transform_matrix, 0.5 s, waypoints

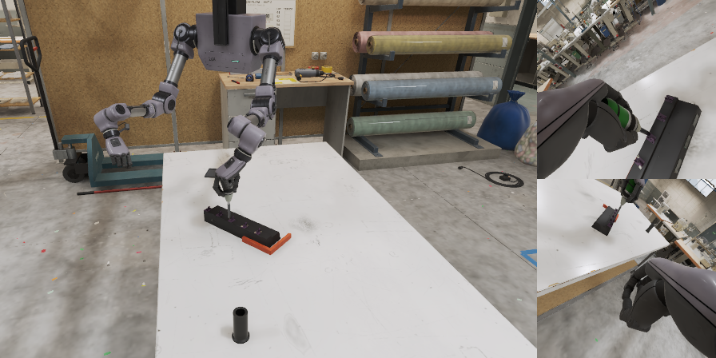R 579 -230 144, 0 0 -100, 50 87 0, 0, tips 16 41 108, 21 51 109, 5 44 70, -11 40 62, -27 38 56. L 643 289 180, -6 3 -100, -69 72 7, 29, tips 15 -24 124, 22 -68 125, 5 -68 125, -12 -43 56, -28 -40 51. Base. Camera 1704 847 831, -84 -32 -45, -36 93 2
right matrix: -0.866 0.499 -0.003 0.579 0.499 0.866 0.001 -0.230 0.003 -0.001 -1.000 0.144; gripper: 0.000; thumb: 0.016 0.041 0.108; index: 0.021 0.051 0.109; middle: 0.005 0.044 0.070; ring: -0.011 0.040 0.062; little: -0.027 0.038 0.056
left matrix: -0.722 -0.689 -0.062 0.643 -0.692 0.721 0.034 0.289 0.021 0.067 -0.998 0.180; gripper: 0.029; thumb: 0.015 -0.024 0.124; index: 0.022 -0.068 0.125; middle: 0.005 -0.068 0.125; ring: -0.012 -0.043 0.056; little: -0.028 -0.040 0.051
base: 0.000 0.000 0.000

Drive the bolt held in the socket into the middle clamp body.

right thumb: 0.016 0.042 0.107; index: 0.021 0.050 0.108; ring: -0.012 0.041 0.062; little: -0.027 0.038 0.057
left matrix: -0.722 -0.689 -0.062 0.646 -0.692 0.721 0.034 0.288 0.021 0.067 -0.998 0.178; gripper: 0.014; thumb: 0.019 -0.056 0.113; index: 0.021 -0.050 0.119; middle: 0.005 -0.051 0.118; ring: -0.012 -0.042 0.056; little: -0.027 -0.039 0.052
